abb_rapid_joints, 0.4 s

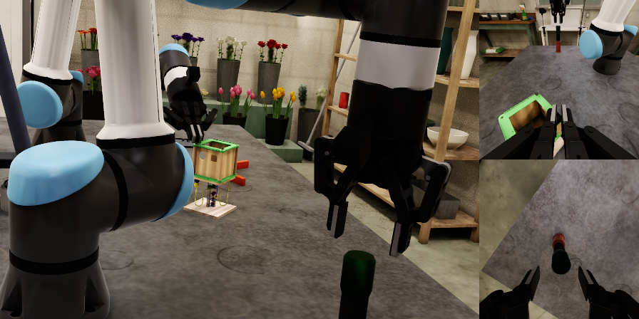R joints -60 -12 118 106 90 -100, 370 -684 231, 0 0 -100, -64 77 0, 59. L joints 17 10 146 188 32 127, 335 -16 170, 4 -89 -46, -100 -4 0, 6. Camera 67 -1169 439, 30 92 -26, 95 -28 10
T_ROB_R: MoveAbsJ [-59.7,-12.5,118.3,105.8,89.9,-99.7], vmax, fine, tool0;
T_ROB_R: g_MoveTo 58.6;
T_ROB_L: MoveAbsJ [16.8,9.7,145.8,188.3,32.4,127.2], vmax, fine, tool0;
T_ROB_L: g_MoveTo 5.9;

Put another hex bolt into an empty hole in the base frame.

T_ROB_L: MoveAbsJ [16.8,9.9,145.8,188.6,32.4,127.2], vmax, fine, tool0;
T_ROB_L: g_MoveTo 20.3;
